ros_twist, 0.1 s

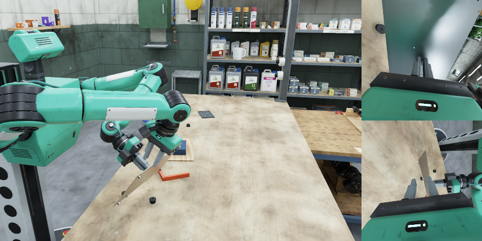R 592 -207 292, -41 13 -90, -86 27 43, 30. L 536 -84 179, 78 -23 -58, 57 -12 81, 7. Base. Camera 850 -977 720, -19 92 -35, 98 21 0

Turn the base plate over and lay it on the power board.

right_twist: {linear: {x: -0.009, y: 0.013, z: 0.010}, angular: {x: 0.03, y: -0.08, z: 0.26}}
right_gripper: {position: 0.030}
left_twist: {linear: {x: 0.012, y: 0.225, z: -0.034}, angular: {x: 0.02, y: 0.39, z: 0.19}}
left_gripper: {position: 0.000}
cmd_vel: {linear: {x: 0.000, y: 0.000}, angular: {z: 0.00}}
